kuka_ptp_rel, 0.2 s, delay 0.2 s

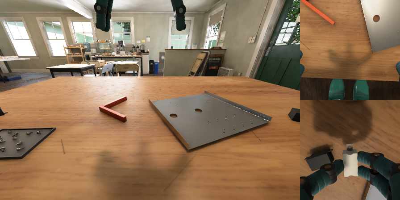R joints 69 100 -55 104 -83 76 79, 446 -451 82, -1 0 -100, -57 82 0, 15, tips 0 -15 145, 12 16 146, -12 16 146. L joints 127 46 -72 100 -71 95 -6, 439 16 260, 0 0 -100, 0 -100 0, 126, tips 0 75 145, 12 -74 147, -12 -74 147. Torso joints 405. Base. Head 0 24. Camera 191 0 206, 91 0 -41, 0 -100 0

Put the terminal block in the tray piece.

R: PTP_REL {A1 3.59, A2 -6.61, A3 0.19, A4 -0.54, A5 -2.72, A6 4.02, A7 7.41}
R: GRIP(0.0)
